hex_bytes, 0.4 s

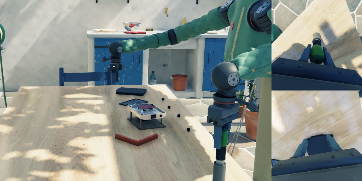R -122 526 2412, -1 100 0, 20 0 98, 62. L 272 434 1124, 0 100 0, -68 0 -73, 37. Camera 593, 0 24 97, 100 -2 0

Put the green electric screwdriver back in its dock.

8007FE8008008008006FF80680680680B80F806755
